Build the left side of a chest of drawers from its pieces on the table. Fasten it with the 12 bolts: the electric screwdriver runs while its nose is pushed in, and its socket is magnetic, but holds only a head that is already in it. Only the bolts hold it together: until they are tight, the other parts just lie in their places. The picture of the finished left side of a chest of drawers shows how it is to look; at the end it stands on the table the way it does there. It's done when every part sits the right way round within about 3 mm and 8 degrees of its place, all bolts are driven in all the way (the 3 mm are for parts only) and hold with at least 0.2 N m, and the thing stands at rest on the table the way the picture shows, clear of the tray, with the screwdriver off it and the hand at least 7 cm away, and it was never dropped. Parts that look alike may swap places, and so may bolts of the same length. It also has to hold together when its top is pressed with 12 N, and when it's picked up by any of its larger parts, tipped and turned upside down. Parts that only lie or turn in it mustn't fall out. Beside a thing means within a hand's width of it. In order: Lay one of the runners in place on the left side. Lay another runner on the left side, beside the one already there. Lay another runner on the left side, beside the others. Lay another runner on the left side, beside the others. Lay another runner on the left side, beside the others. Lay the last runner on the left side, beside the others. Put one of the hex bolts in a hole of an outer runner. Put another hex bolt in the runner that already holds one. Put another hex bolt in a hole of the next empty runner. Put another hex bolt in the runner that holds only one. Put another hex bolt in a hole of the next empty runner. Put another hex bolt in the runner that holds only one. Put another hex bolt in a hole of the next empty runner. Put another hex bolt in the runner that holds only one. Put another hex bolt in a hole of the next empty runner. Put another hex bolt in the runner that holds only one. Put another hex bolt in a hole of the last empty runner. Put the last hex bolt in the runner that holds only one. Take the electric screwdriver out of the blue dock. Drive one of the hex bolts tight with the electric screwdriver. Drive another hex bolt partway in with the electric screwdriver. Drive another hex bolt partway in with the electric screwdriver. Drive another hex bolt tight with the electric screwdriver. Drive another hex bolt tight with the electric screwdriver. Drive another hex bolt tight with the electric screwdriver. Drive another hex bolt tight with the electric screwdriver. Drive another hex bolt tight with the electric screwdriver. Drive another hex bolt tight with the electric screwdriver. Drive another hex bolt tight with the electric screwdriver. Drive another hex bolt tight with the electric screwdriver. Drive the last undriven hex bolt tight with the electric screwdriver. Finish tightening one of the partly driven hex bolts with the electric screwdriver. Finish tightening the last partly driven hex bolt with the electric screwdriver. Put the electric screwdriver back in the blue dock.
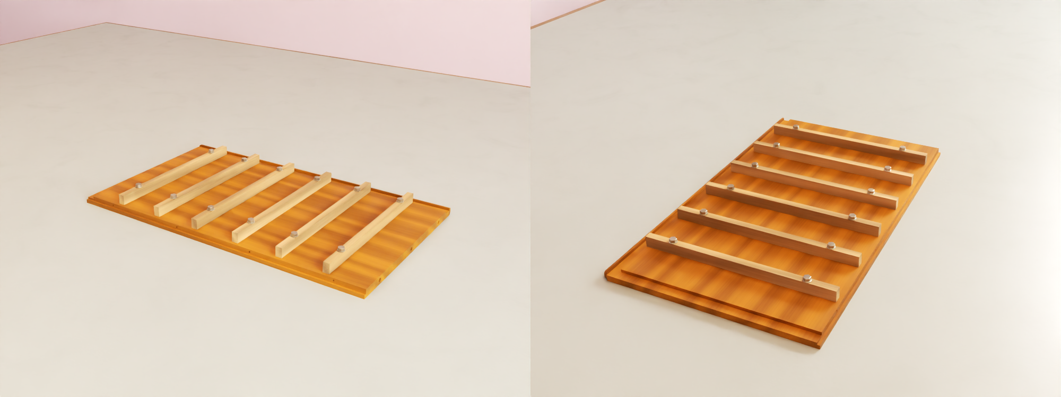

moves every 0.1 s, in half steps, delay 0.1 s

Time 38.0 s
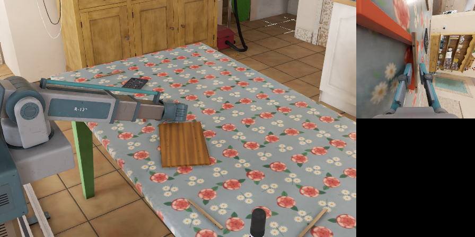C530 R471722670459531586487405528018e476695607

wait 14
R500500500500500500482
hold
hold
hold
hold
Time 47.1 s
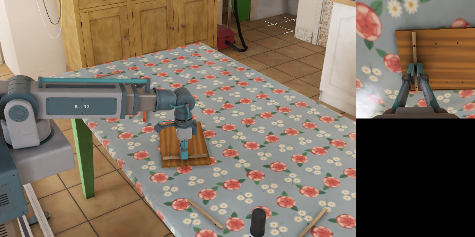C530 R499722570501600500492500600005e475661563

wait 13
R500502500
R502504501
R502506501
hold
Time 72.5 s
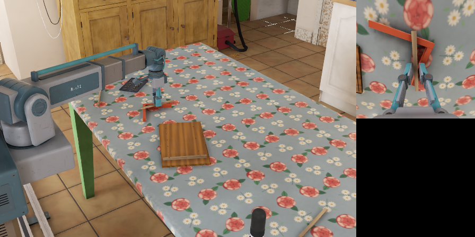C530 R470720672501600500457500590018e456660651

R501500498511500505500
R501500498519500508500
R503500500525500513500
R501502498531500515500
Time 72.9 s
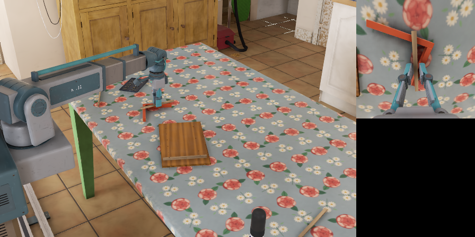C530 R470720672498600507457493590018e457660649

R502502497537500516500
R501502496541500519500
R503500495542500520500
R503500495542500520500
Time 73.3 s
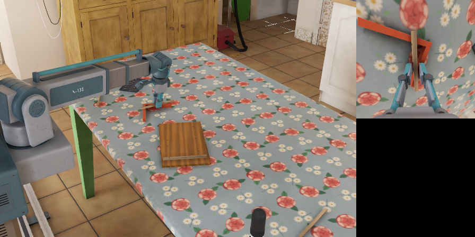C530 R470721672488595527459470586018e461662638

R502500497542500520500
R502500497542500520500
R503502495542500520500
R502502497542502520500
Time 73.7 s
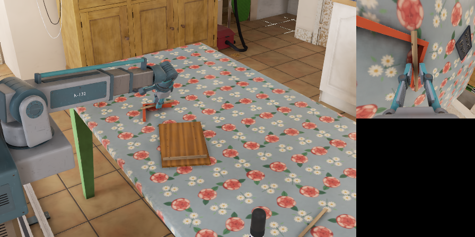C530 R470721671477584549464446576018e466667627

R502502497542502520500
R502502497541500519500
R503502500541500519500
R504502498541500519500
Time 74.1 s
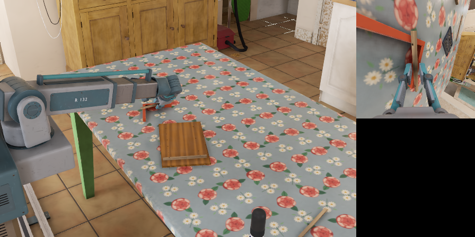C530 R471721671469567567471426561018e470675617

R501502498542500520500
R502502497541500519500
R501502498536500518500
R501502498531500515500
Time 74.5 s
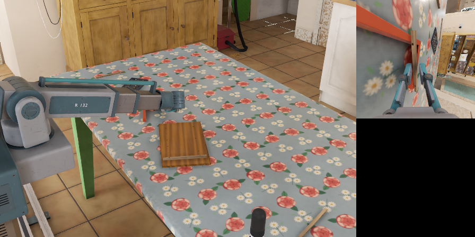C530 R471721671463546580480411542018e474686610

R501502498525500513500
R501502498519500508500
hold
R500500500
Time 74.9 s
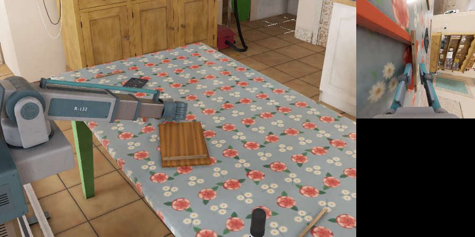C530 R471722670460532586486405529018e476694607

hold
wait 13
R500500500500500500482
hold
hold
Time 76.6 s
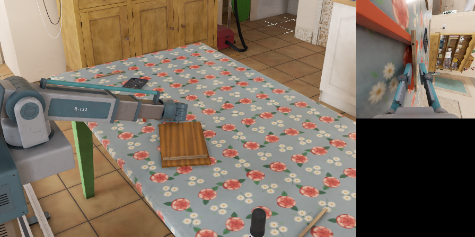C530 R471722671460531586487405528018e476695607

hold
hold
hold
hold
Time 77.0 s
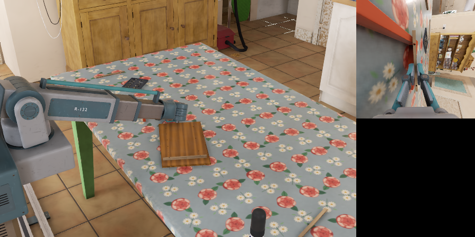C530 R471722671460531586487405528005e476695607

hold
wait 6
R500492500
R500478500
R502464490496500499500
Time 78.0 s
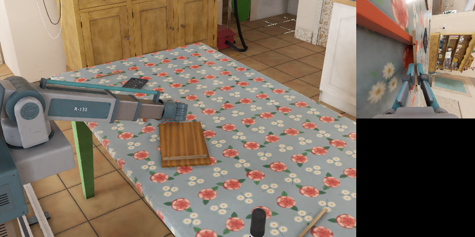C530 R471721671460531586487405528005e476694607

R507452476490502500500
R516450453481502496500
R525456430472504495500
R532466410463504494500
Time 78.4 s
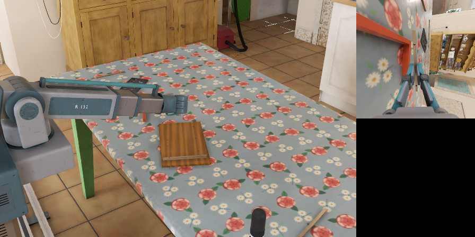C530 R473714666461537584486407535005e476686605

R537478399457506492500
R537486392455506491500
R537494389454508489500
R536498386454508489500
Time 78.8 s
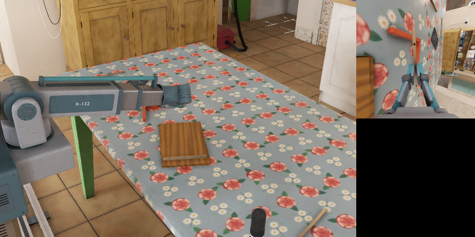C530 R478710649466558574483419556005e477673595

R535502388452508488500
R535504388452510488500
R535502388453510487500
R535502388453510487500
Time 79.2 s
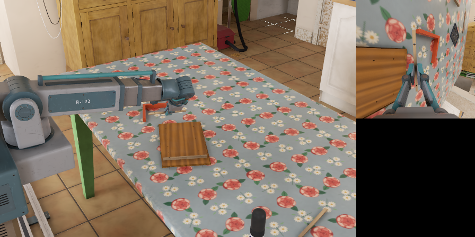C530 R484710630474577558482437576005e478663586

R537500389453510487500
R537504389453512487500
R534506389454512485500
R532510393457512484500
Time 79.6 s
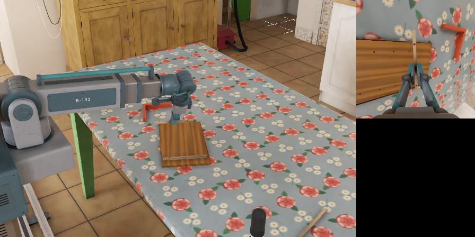C530 R490710611483591537484460590005e478656580

R531512397460512484500
R530514406462510485500
R528516415464510485500
R524522424468508487500
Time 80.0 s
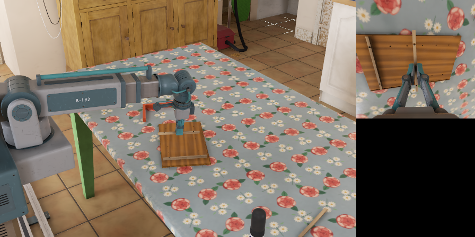C530 R495712594493598517488483598005e477654575

R522528435474508489500
R516534450480506491500
R511538466486504492500
R505538482
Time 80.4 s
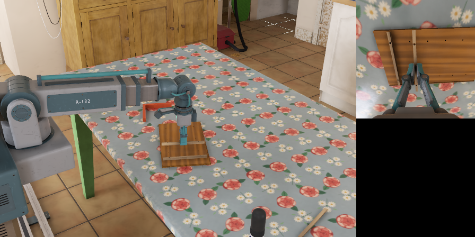C530 R499717584500600502492498600005e476656573

R501534491
R501526496
hold
hold
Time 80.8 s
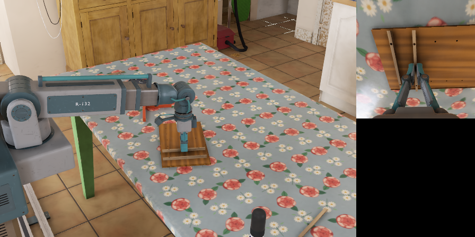C530 R499722582501600500492500600005e476661573

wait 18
R498502499
hold
R498502499
hold
hold
hold
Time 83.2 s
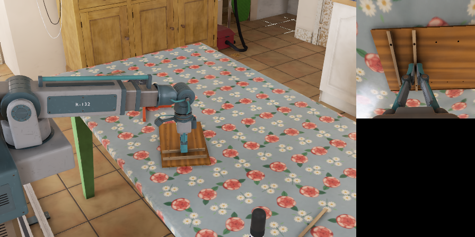C530 R499723582501600500492500600005e476661573

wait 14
R500500500497500500514
hold
hold
R500500500500500500500
hold
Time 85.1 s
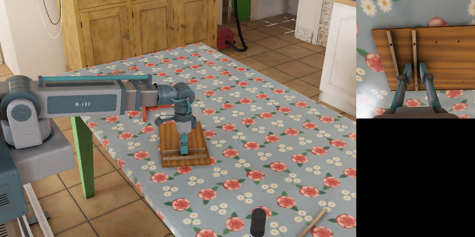C530 R499723582501600499492501600020e476661573

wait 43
R500490500
R498476499
R506460492
R517448480500496500500
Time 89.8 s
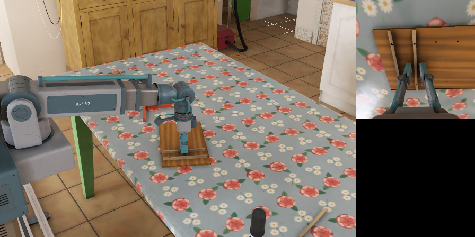C530 R499721582501600499492501600020e476660573

R536448459500492500500
R555456439500486500500
R572468421500482500500
R583478409500480500500
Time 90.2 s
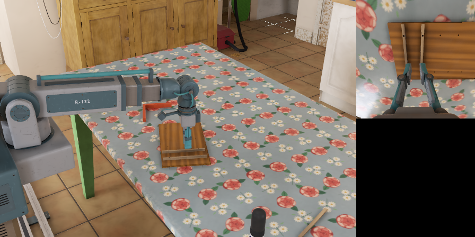C530 R504713576501600499488501599020e480654569

R589486401500478500500
R594492398500478500500
R594496398500478500500
R595500400500480500500
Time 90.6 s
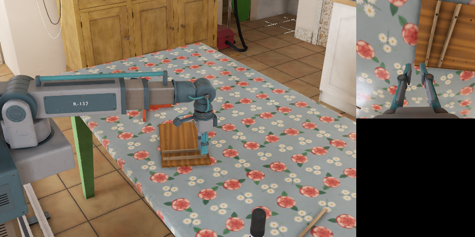C530 R518710560501600500476500597020e494651556

R593500402500480500500
R593498402498478499500
R592498401498478499500
R592498401498478499500
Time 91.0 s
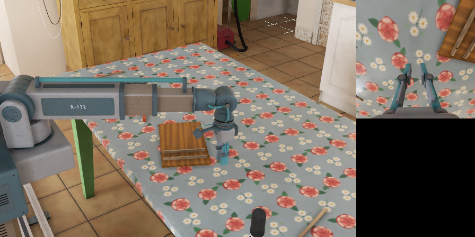C530 R534710544500600500464500593020e509651542

R592500401500478500500
R595502400500478500500
R596502399500478500500
R595500400498480499500
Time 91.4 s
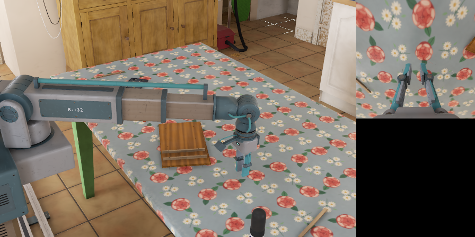C530 R549710527500600500453500588020e525651528

R595498400498480499500
R595498400498478499500
R594498398500478500500
R594498398500478500500
